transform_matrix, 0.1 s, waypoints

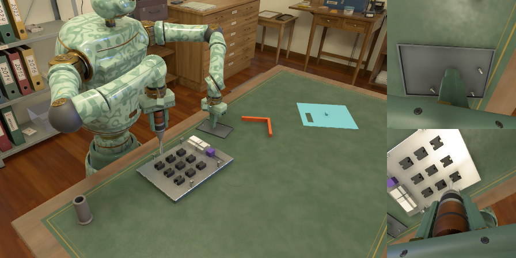R 433 -195 202, 1 0 -100, -57 -82 0, 38. L 495 140 22, -1 -1 -100, -96 26 0, 0. Base. Camera 930 -903 775, -38 73 -57, 89 45 -1
right matrix: 0.820 -0.572 0.008 0.433 -0.572 -0.820 -0.003 -0.195 0.008 -0.002 -1.000 0.202; gripper: 0.038
left matrix: -0.262 -0.965 -0.008 0.495 -0.965 0.262 -0.012 0.140 0.013 0.004 -1.000 0.022; gripper: 0.000
base: 0.000 0.000 0.000

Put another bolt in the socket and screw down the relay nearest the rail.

right matrix: 0.820 -0.572 0.006 0.434 -0.572 -0.820 -0.003 -0.195 0.007 -0.001 -1.000 0.204; gripper: 0.028
left matrix: -0.264 -0.964 -0.008 0.495 -0.964 0.264 -0.013 0.140 0.014 0.005 -1.000 0.032; gripper: 0.023
base: 0.000 0.000 0.001
